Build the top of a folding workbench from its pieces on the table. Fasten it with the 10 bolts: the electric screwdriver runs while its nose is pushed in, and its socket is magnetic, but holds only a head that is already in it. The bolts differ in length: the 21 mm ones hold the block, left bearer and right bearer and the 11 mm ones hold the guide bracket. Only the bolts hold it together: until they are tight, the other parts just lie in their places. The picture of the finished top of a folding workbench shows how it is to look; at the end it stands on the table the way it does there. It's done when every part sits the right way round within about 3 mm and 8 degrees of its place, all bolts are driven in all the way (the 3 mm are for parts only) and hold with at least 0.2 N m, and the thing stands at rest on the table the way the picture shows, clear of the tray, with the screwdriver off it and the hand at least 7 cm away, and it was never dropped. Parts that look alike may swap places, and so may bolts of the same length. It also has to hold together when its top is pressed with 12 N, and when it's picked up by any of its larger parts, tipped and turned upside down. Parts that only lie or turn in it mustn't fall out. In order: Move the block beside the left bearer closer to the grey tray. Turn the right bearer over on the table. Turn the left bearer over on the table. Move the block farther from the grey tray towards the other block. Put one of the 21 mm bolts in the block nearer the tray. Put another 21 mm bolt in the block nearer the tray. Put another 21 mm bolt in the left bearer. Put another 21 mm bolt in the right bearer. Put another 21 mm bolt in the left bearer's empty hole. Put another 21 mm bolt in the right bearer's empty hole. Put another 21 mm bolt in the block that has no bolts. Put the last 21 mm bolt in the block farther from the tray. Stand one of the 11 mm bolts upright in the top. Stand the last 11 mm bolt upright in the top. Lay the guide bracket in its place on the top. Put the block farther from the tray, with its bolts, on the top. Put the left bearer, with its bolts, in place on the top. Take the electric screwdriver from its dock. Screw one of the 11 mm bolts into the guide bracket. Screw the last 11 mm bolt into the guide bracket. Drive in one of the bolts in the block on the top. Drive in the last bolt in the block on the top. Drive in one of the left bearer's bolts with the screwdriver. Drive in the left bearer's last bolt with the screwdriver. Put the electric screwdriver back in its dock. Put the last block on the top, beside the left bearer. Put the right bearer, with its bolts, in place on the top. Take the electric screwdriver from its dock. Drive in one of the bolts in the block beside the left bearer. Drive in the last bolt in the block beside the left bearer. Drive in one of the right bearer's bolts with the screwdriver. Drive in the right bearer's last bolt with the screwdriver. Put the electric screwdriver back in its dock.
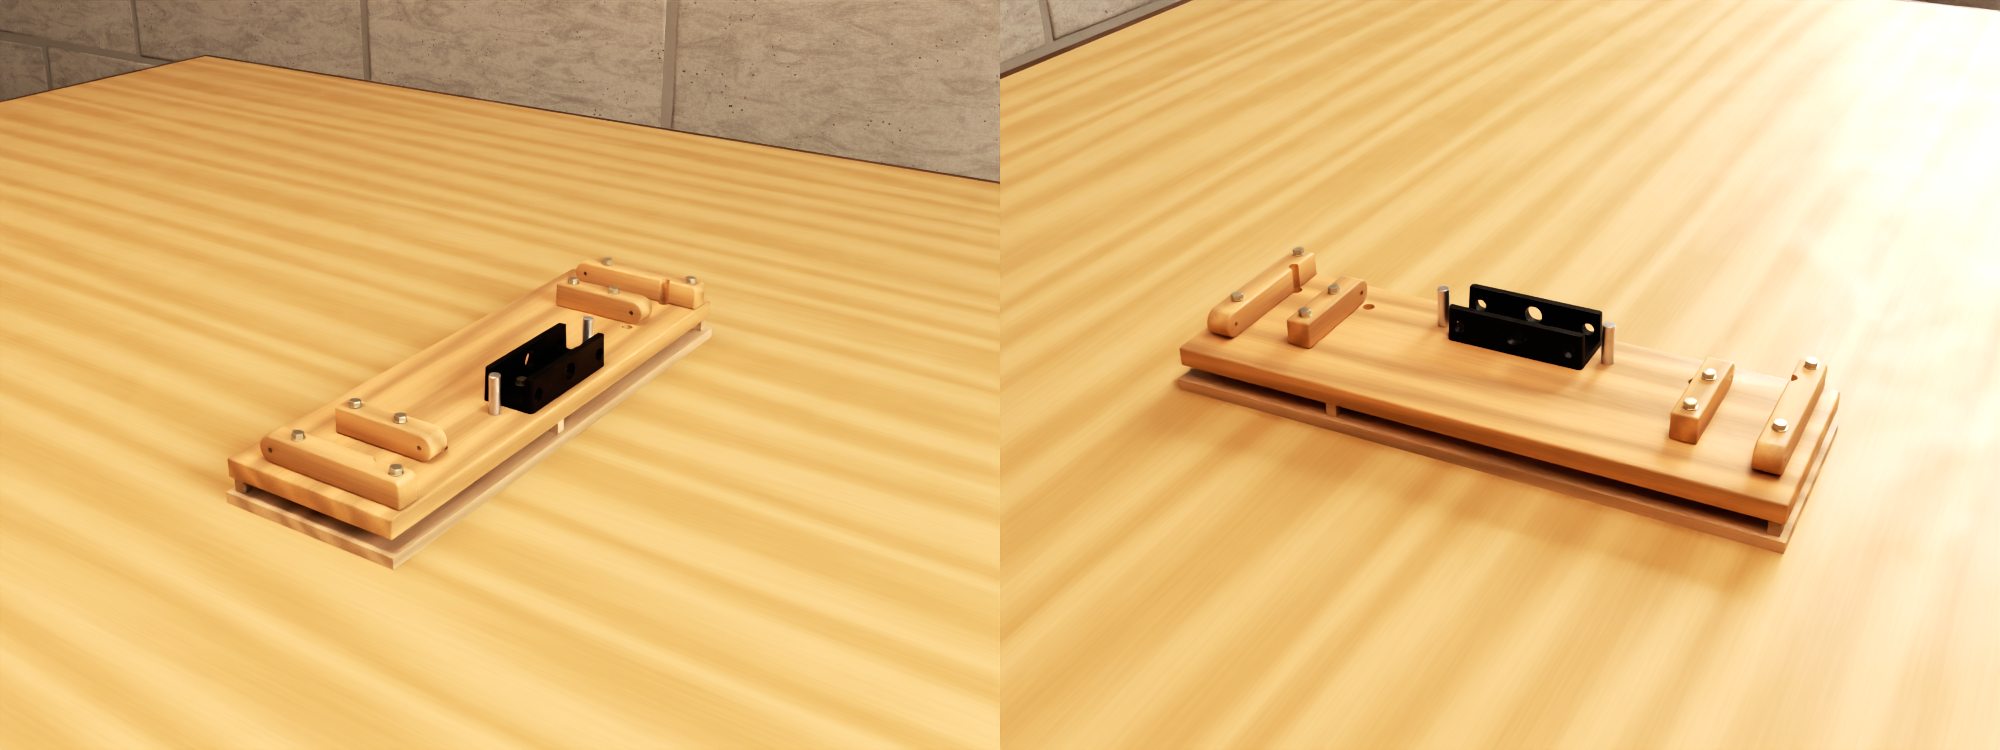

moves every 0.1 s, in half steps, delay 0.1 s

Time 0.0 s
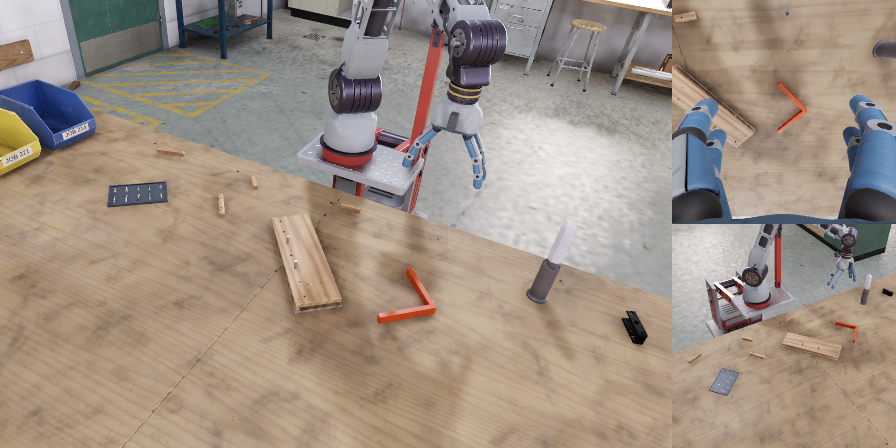C536 R564624470500600500590500457126t518426647i518574647m482574647r482426647e535531555

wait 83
B500502500
B500511500
B500526500
B500540500
B500544499
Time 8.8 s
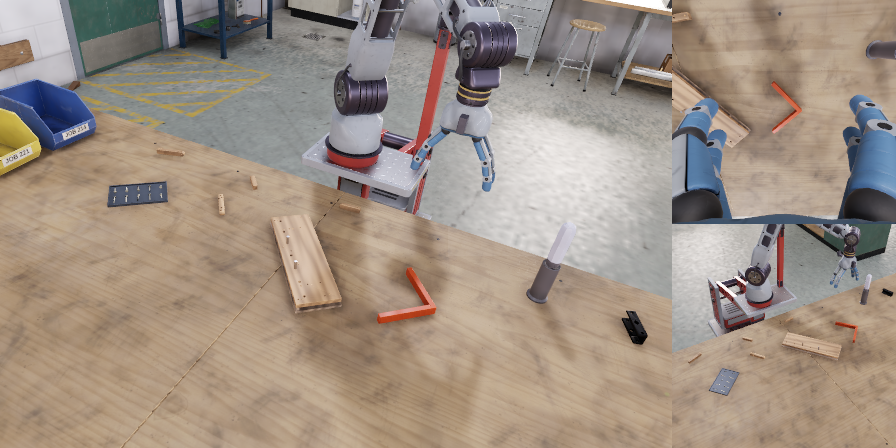C536 R570624467500600500590500457126t518426647i518574647m482574647r482426647e539531553

B500538499
B500523500
hold
hold
hold
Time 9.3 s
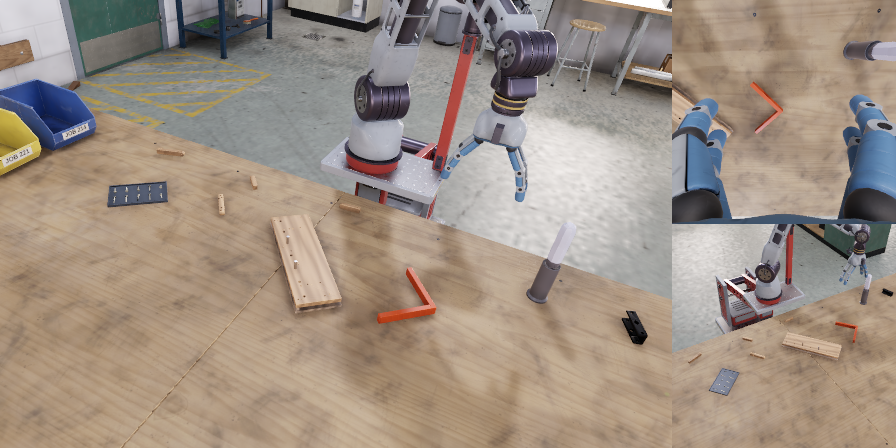C536 R582624461500600500590500457126t518426647i518574647m482574647r482426647e553531546

hold
hold
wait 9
R500504500
R499516498e499514498
R499530498e498530497
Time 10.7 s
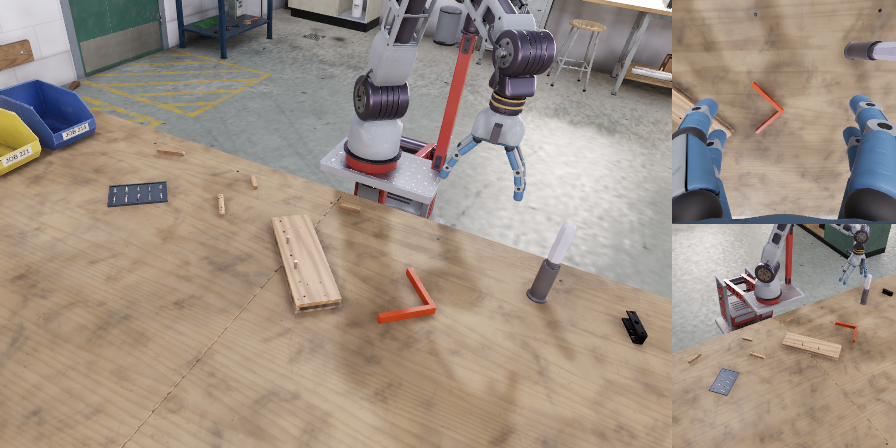C536 R582624461500600500590500457126t518426647i518574647m482574647r482426647e553532546

R499544498e496544498
R501552502e494554499
R500562500e496562498
R500564500e496570501
R500566500e494578502
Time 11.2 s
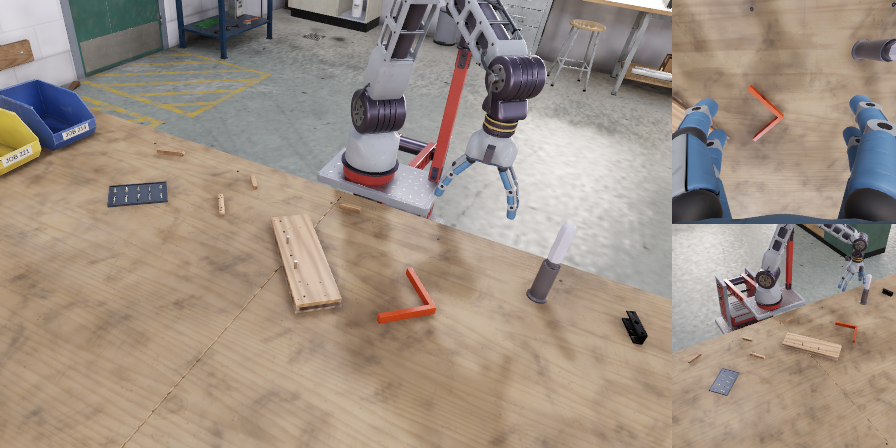C536 R582636461500600500590500457126t518426647i518574647m482574647r482426647e552542545

R501564502e495582507
R501556502e495584509
R501544502e494578512
R500532500e494568512
R500516500e494552512
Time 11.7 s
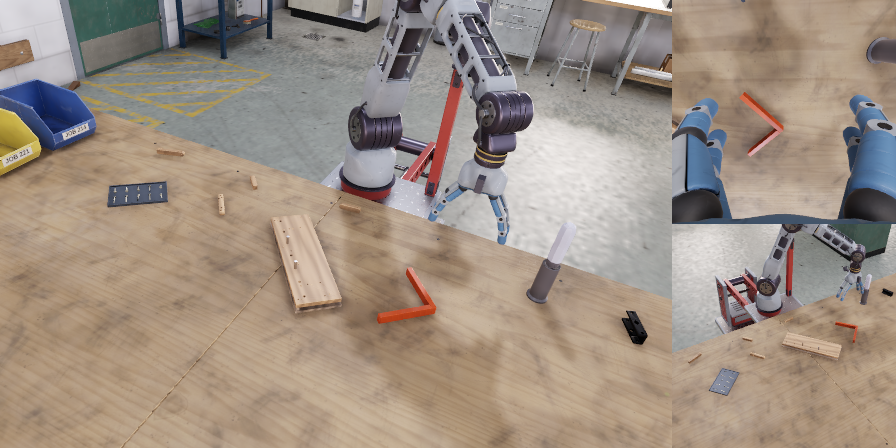C536 R582652461500600500590500457126t518426647i518574647m482574647r482426647e552554544

Re496534511
hold
hold
hold
hold
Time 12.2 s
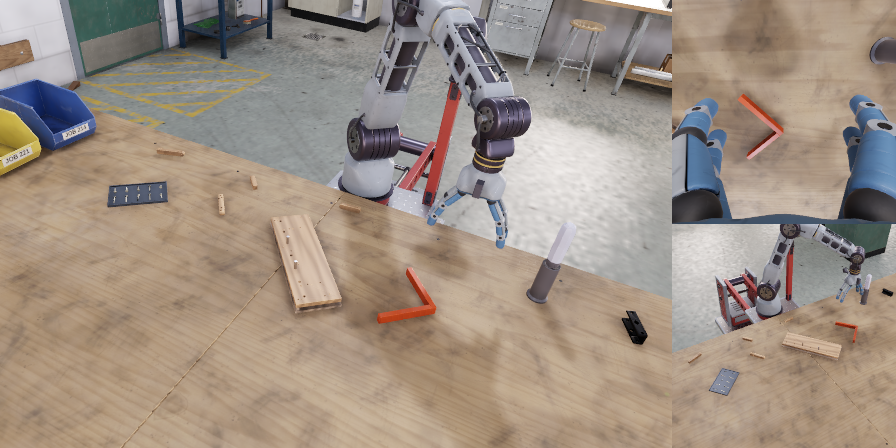C536 R582653461500600500590500457126t518426647i518574647m482574647r482426647e551561546

hold
hold
R494502502t500503500i500497500m500497500r500503500
R485504510500502500500t500506500i500494500m500494500r500506500
R469504519500506500500t500509500i500491500m500491500r500509500
R455504533500510500500t500510500i500490500m500490500r500510500
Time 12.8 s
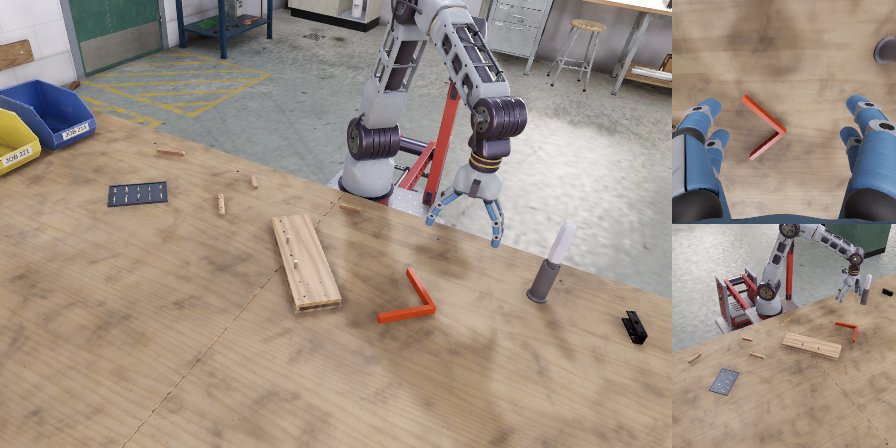C536 R580654463500600500590500456123t518431647i518569647m482569647r482431647e551560547

R439506546500512500500t500509500i500489500m500489500r500511500
R427508556500514500500t500507500i500489500m500489500r500511500
R422510562500516500500t500506500i500489500m500489500r500511500
R422510562501516502500t500505500i500489500m500489500r500511500
R423512561501516502500t500506500i500490500m500490500r500510500
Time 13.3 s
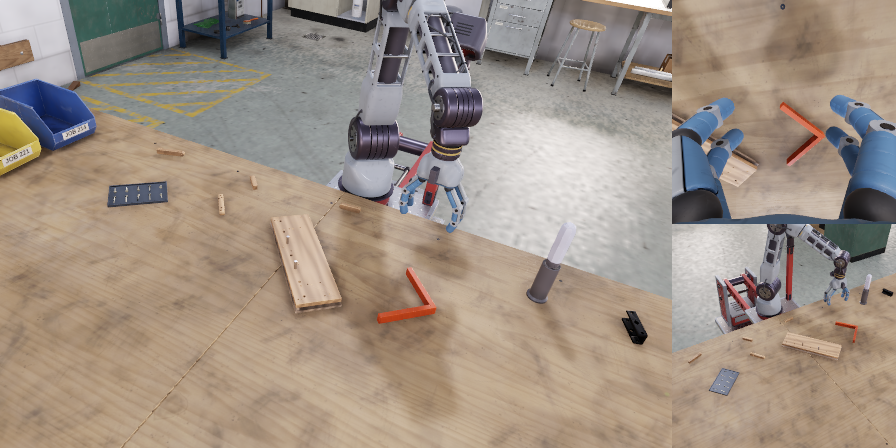C536 R562656476501600500584499445093t518444647i518553647m482553647r482447647e544557560

R422512562501516502500t500507500i500496500m500496500r500504500
R422512562500516500500t500508500i500496500m500496500r500504500
R419510559501516502500t500499500i500497500m500497500r500503500
R418510557501516502500t500508500i500481498m500481498r500519498
R419508556501516502500t500521498i500466493m500466493r500534493
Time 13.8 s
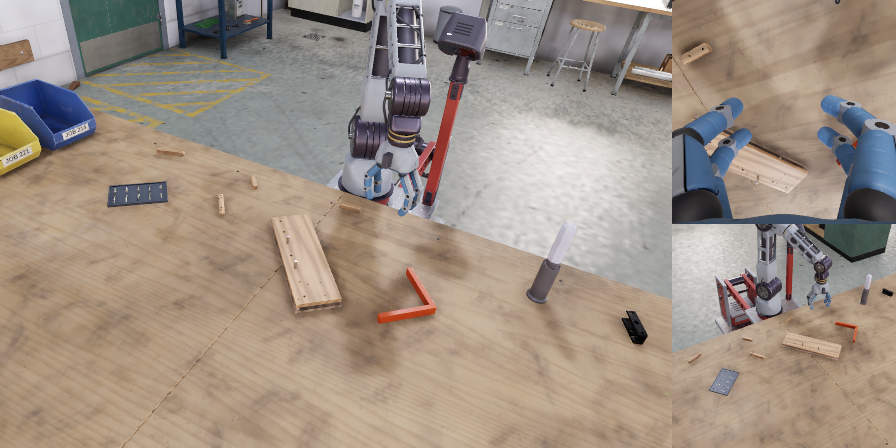C536 R539659494501600500574500433075t518451647i518541647m482541647r482459647e540556580

R421506558501516502500t500531494i500460488m500460488r500540488
R419508559501516502500t500497499i500514501m500514501r500486501
R418512560500516503500t500485501i500528505m500528505r500472505
R419516556500516503500
R421518558501516502500
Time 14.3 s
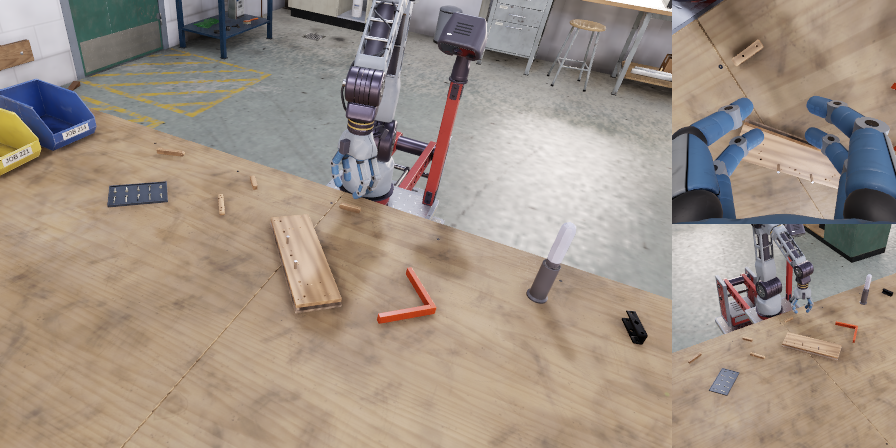C536 R520662508501600500564499423062t518459646i518536646m482536646r482464646e543557589

R420522561501516502500
R419526562501516502500
R419530559501516502500
R421530558502516503500
R424528558502516503500
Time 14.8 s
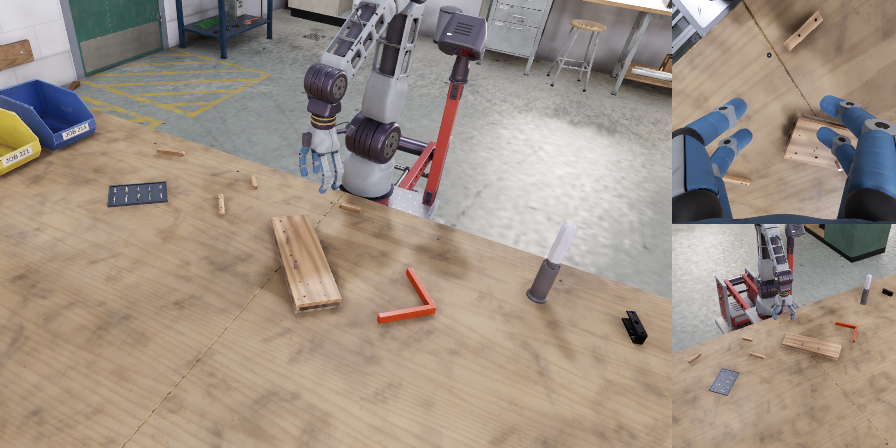C536 R500668524501600499552499415073t518456646i518544647m482544647r482456647e550557589

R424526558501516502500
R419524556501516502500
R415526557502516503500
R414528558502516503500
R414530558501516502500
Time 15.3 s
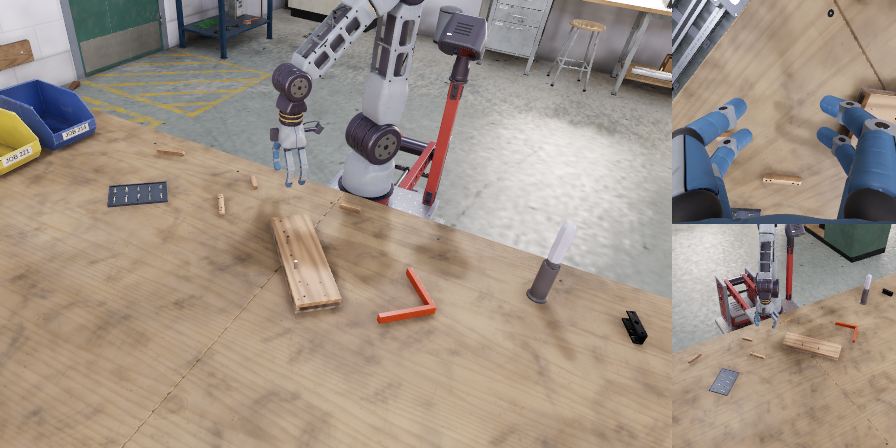C536 R477676542501600500538499407073t518456646i518544647m482544647r482456647e543556578

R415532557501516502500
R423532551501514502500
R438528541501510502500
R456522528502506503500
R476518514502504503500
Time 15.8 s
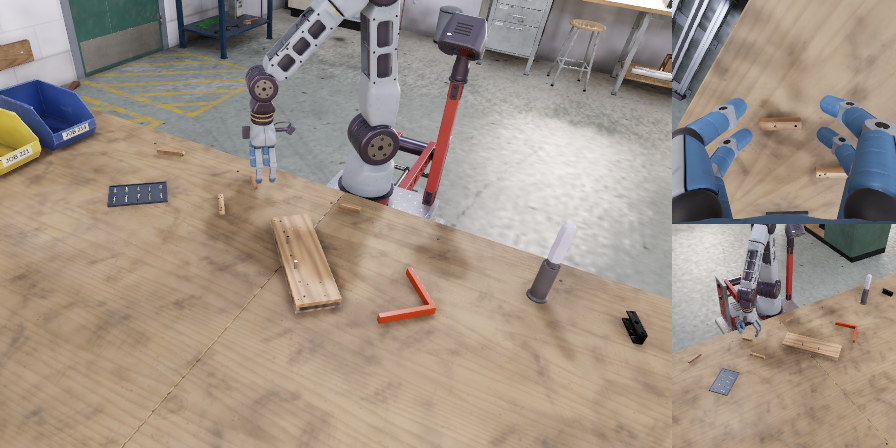C536 R460683554501600500527500404073t518456646i518544647m482544647r482456647e527557573

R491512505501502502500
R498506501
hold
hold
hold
